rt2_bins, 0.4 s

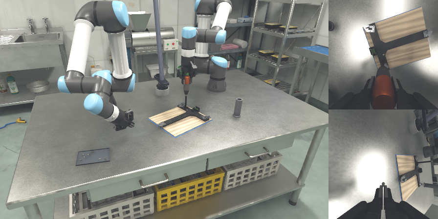R 464 -339 81, -38 59 -71, -10 74 67, 2. L 298 48 203, 1 0 -100, 0 -100 0, 35. Camera 1451 -522 700, -82 31 -48, 35 94 0

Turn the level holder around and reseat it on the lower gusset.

0 117 151 130 111 167 86 255 128 128 128 128 128 128 254
